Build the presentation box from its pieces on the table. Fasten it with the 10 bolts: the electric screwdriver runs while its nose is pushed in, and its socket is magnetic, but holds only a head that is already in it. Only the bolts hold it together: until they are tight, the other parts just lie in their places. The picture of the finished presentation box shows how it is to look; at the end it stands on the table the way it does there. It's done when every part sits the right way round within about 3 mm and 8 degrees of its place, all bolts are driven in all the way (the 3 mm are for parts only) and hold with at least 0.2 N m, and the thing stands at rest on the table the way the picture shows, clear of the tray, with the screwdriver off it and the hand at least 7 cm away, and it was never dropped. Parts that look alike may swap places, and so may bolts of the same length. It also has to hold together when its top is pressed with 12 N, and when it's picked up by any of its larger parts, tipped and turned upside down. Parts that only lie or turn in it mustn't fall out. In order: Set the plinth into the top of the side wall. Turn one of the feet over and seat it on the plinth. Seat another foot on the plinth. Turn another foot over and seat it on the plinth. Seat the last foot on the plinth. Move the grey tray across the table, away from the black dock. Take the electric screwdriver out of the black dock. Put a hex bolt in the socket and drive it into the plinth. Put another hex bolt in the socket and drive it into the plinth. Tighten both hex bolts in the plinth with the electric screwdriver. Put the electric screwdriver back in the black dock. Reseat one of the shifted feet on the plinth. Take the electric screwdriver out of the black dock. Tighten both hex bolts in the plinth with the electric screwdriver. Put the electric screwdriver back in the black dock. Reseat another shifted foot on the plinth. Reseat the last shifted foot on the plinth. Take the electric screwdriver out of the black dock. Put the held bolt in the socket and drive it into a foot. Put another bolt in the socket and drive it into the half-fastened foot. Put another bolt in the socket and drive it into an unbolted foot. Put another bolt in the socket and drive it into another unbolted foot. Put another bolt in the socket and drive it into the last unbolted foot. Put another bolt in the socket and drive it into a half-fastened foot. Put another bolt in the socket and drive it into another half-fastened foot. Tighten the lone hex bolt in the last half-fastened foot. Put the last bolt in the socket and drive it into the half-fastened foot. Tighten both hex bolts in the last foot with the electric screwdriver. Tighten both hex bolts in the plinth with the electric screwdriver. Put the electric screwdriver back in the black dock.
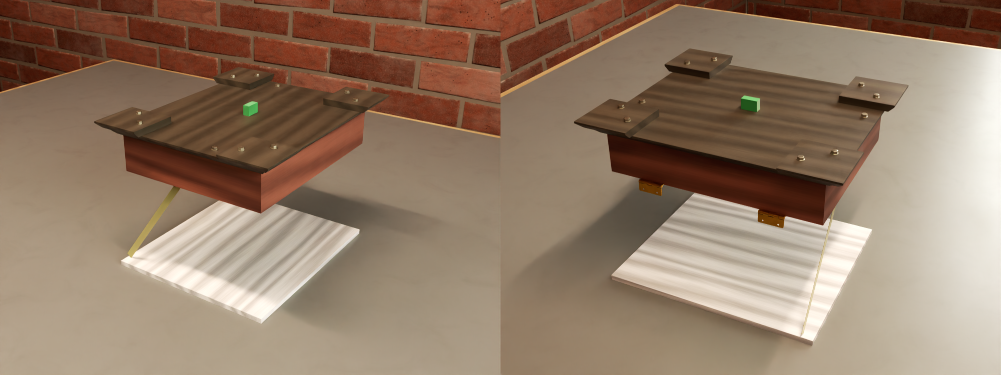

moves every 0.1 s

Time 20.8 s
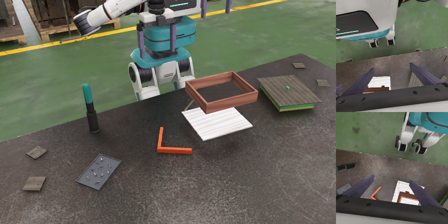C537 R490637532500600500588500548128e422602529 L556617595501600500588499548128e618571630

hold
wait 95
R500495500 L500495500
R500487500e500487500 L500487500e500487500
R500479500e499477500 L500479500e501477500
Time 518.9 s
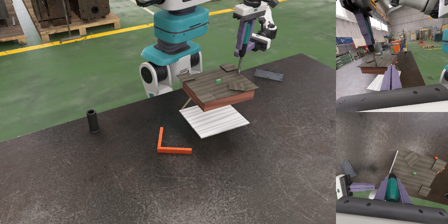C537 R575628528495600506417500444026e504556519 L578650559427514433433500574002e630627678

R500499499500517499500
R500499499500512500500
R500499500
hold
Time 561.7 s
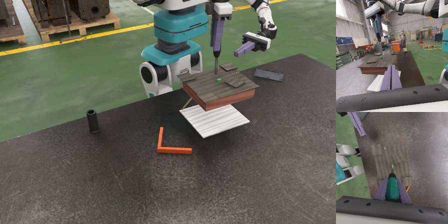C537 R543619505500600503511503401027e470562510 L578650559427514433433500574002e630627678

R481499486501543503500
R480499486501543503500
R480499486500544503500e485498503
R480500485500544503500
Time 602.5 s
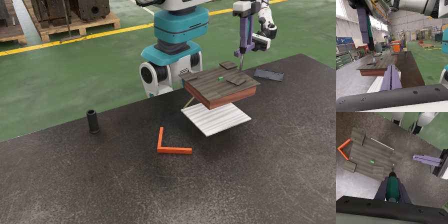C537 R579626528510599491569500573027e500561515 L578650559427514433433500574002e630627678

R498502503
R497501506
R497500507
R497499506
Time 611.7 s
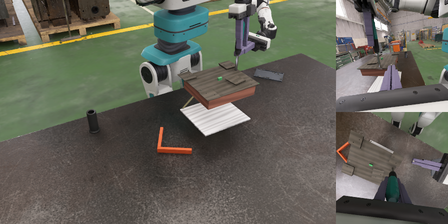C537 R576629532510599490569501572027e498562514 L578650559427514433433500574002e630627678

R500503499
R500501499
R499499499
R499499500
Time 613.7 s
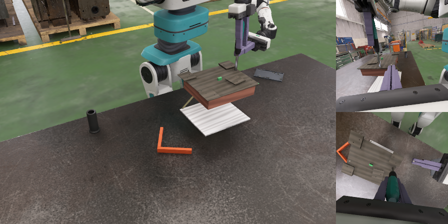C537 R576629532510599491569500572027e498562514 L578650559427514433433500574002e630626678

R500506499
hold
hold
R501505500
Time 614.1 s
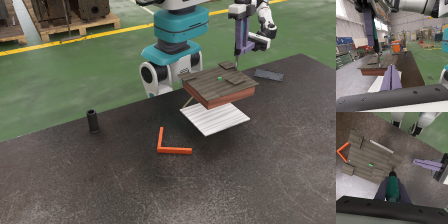C537 R576629531510599490569500572027e498562514 L578650559427514433433500574002e630627678

hold
R501504500
R501502500
R500501500
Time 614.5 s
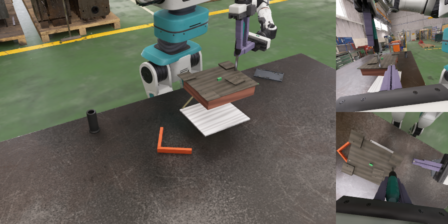C537 R576629531509599490568501573027e498562514 L578650559427514433433500574002e630627678

R499499500
R499499500
hold
hold
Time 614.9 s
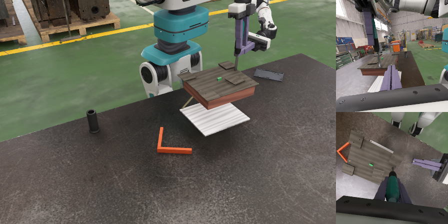C537 R576628531510599490569500572027e498562514 L578650559427514433433500574002e630627678

hold
hold
hold
hold
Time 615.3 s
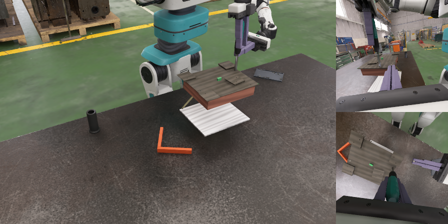C537 R576628531510599490569500572027e498562514 L578650559427514433433500574002e630627678

hold
hold
hold
hold
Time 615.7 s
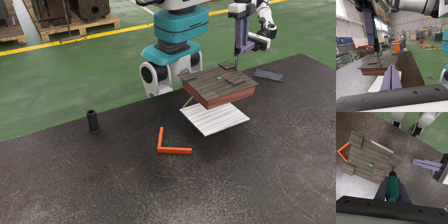C537 R576628531510599490569501572027e498562514 L578650559427514433433500574002e630627678

hold
hold
hold
hold
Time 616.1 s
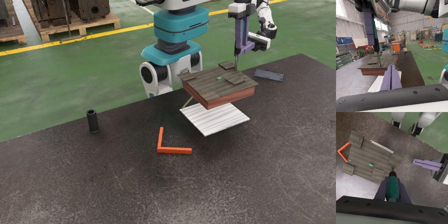C537 R576628531509599490569501572027e498562514 L578650559427514433433500574002e630627678

hold
hold
hold
hold
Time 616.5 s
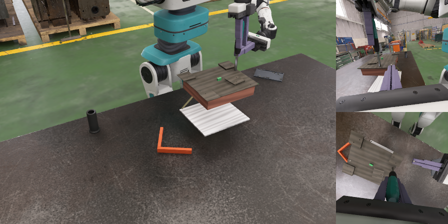C537 R576628531510599490569501572027e498562514 L578650559427514433433500574002e630627678

hold
R501499501
R501497501
R501495500
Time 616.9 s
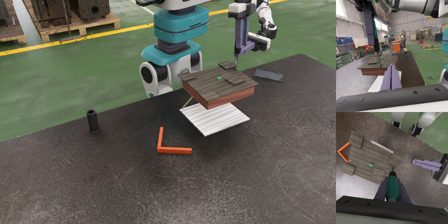C537 R576628531509599490569501572027e498562514 L578650559427514433433500574002e630627678

R501491500
R501487500
R500488500
R500491500
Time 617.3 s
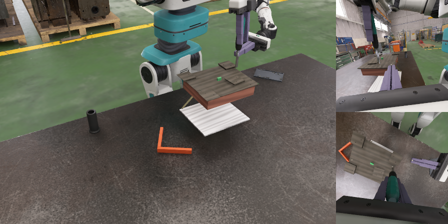C537 R576623531510599490569500572027e498560514 L578650559427514433433500574002e630627678

R499494501
hold
hold
hold
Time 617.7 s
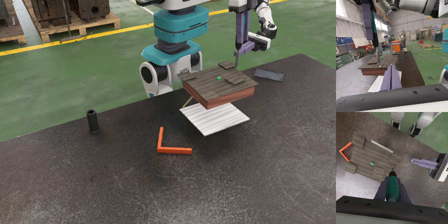C537 R576622532510599490569500572027e497560514 L578650559427514433433500574002e630627678

hold
R500499500
hold
hold
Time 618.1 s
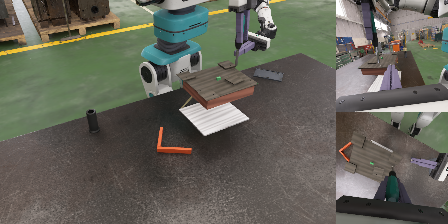C537 R576622532510599490569500572027e497560514 L578650559427514433433500574002e630627678

hold
hold
hold
hold
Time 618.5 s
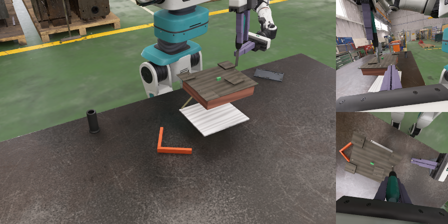C537 R576622532510599490569500572027e497560514 L578650559427514433433500574002e630627678

hold
hold
hold
hold
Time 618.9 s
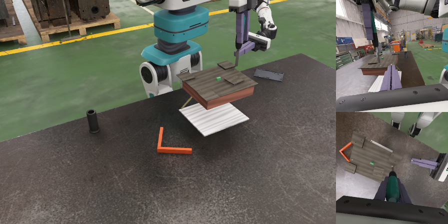C537 R576622532510599490569500572027e498560514 L578650559427514433433500574002e630627678

hold
hold
hold
hold
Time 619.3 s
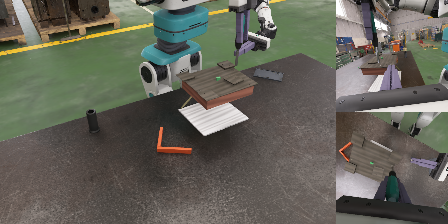C537 R576622532510599490569500572027e498560514 L578650559427514433433500574002e630627678

hold
hold
hold
hold
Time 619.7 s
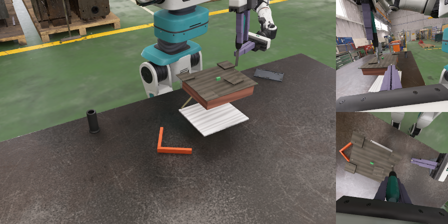C537 R576622532510599490569500572027e498560514 L578650559427514433433500574002e630627678

hold
hold
hold
hold
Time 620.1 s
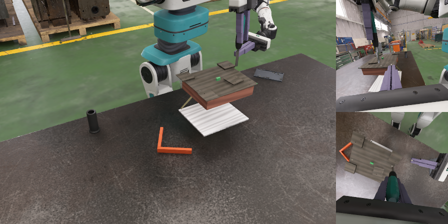C537 R576622532510599490569500572027e498560514 L578650559427514433433500574002e630627678

hold
hold
hold
hold
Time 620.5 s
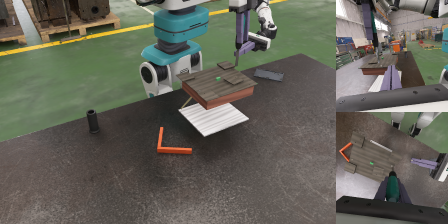C537 R576622532510599490569500572027e498560514 L578650559427514433433500574002e630627678

hold
hold
hold
hold
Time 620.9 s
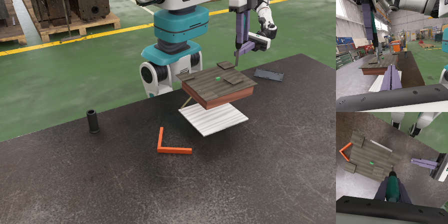C537 R576622532510599490569500572027e498560514 L578650559427514433433500574002e630627678

hold
hold
hold
hold
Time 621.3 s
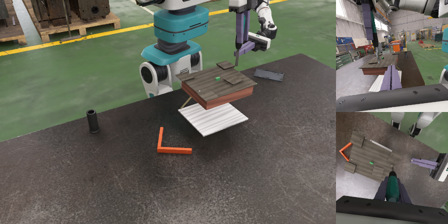C537 R576622532510599490569500572027e498560514 L578650559427514433433500574002e630627678

hold
hold
hold
hold
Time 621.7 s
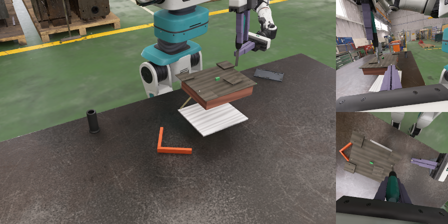C537 R576622532510599490569500572027e498560514 L578650559427514433433500574002e630627678

hold
hold
hold
hold
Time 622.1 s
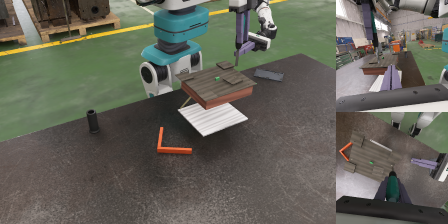C537 R576622532510599490569500572027e498560514 L578650559427514433433500574002e630627678

hold
hold
hold
hold
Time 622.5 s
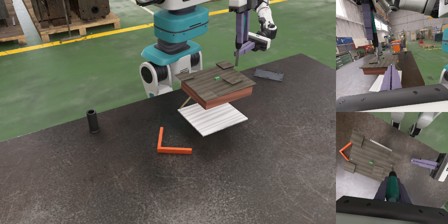C537 R576622532510599490569500572027e498560514 L578650559427514433433500574002e630627678

hold
hold
hold
hold
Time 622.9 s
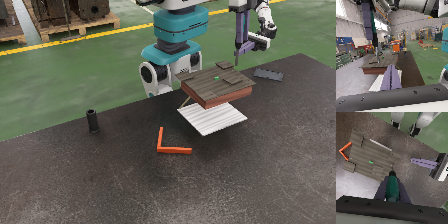C537 R576622532510599490569500572027e498560514 L578650559427514433433500574002e630627678

hold
hold
hold
hold
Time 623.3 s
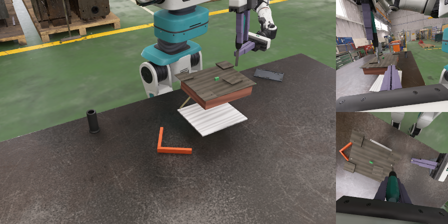C537 R576622532510599490569500572027e498560514 L578650559427514433433500574002e630627678

hold
hold
hold
hold
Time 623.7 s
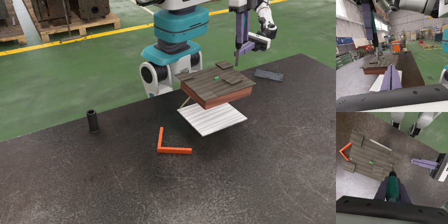C537 R576622532510599490569500572027e498560514 L578650559427514433433500574002e630627678

hold
hold
hold
hold
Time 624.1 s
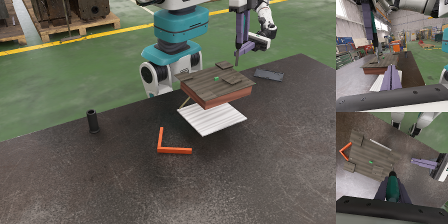C537 R576622532510599490569500572027e498560514 L578650559427514433433500574002e630627678

hold
hold
hold
hold
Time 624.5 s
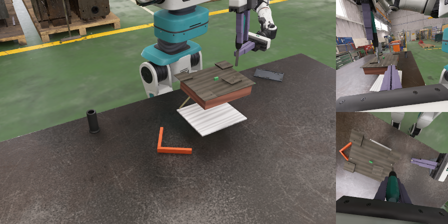C537 R576622532510599490569500572027e498560514 L578650559427514433433500574002e630627678

hold
hold
hold
hold
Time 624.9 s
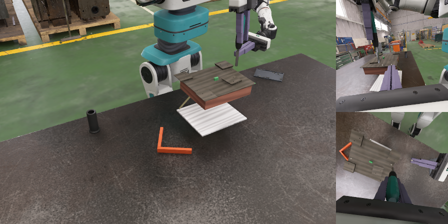C537 R576622532510599490569500572027e498560514 L578650559427514433433500574002e630627678

hold
hold
hold
hold
